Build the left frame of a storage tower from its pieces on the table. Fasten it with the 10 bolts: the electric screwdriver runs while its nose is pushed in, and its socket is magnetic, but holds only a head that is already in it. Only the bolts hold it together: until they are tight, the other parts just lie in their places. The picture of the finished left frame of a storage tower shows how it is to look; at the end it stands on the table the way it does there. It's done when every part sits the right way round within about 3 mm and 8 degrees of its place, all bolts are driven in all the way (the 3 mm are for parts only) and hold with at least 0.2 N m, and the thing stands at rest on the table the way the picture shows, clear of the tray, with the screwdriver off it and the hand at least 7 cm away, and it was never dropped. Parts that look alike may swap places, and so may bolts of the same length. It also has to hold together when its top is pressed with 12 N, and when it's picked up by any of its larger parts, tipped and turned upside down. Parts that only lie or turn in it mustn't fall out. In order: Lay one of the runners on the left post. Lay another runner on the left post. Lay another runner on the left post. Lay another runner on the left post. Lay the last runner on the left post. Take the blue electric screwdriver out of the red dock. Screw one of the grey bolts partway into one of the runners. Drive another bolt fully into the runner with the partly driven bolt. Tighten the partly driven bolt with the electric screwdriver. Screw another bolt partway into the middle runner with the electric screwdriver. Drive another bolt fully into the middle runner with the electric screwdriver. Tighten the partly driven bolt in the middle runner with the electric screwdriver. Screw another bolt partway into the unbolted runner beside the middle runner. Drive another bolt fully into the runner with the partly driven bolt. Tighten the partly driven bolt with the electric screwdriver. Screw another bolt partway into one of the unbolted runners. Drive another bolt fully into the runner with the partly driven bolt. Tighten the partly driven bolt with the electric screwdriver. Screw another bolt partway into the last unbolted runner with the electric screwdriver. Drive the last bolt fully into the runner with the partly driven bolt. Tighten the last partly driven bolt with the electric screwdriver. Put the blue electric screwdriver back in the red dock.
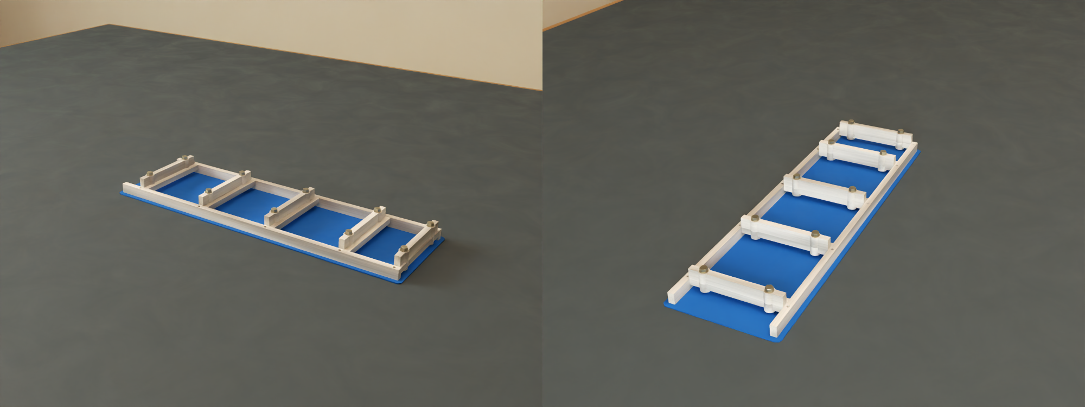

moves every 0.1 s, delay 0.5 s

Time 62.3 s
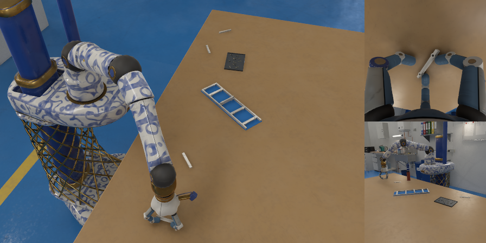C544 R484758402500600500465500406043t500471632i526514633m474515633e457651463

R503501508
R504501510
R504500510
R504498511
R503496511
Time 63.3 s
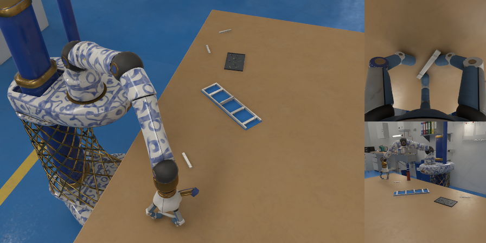C544 R486760407500600500465500406042t500471632i525515632m475515633e459649465

R500487498
R499485496
R499487497
R500493498
hold
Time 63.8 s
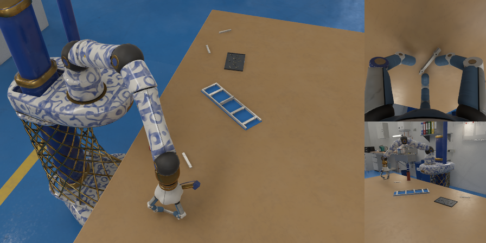C544 R487756410500600500465500406042t500471632i525515632m474515633e459644468

hold
R500499500
hold
hold
hold
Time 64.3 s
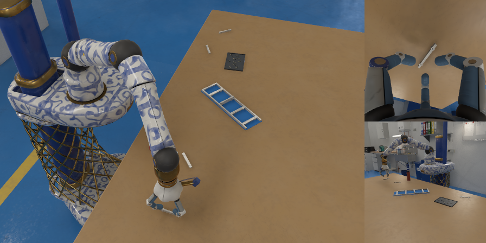C544 R487750409500600500465500406042t500471632i525515632m474515633e458641469

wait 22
Rt500501500i500499500m501499499
R500501499t500504499i495497498m506497497
R499503498t500509496i489493494m512493493
R499504498500501500500t500515493i481489488m519489488
R499506498500502500500t500514494i483490490m516490490
R499507497500502500500t500512495i487492492m513492493
R499508497500502500500t500491506i512507510m488507510
